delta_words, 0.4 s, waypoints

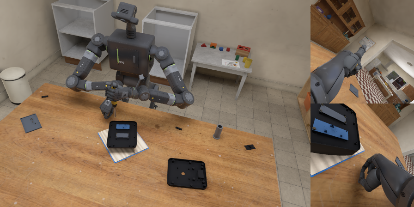R -230 1093 1129, -2 100 9, -51 7 -85, 0, tips 18 40 106, 19 52 108, 7 45 63, -10 43 56, -22 42 51. L -223 764 1025, -93 -11 34, 32 19 93, 0, tips 66 -95 80, 21 -37 70, 5 -33 67, -11 -36 71, -29 -44 73. Base. Camera 1126, 5 65 76, 100 -7 0

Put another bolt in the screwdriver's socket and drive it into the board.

R left 5 up 14 away 62 tipaway 17 ccw 20 tipleft 3t503520486i505481485m500500500r500500500l500500500 L left 17 up 3 away 2 cw 1t499499501i500499497m500498494r500499496l500500499 B501500500
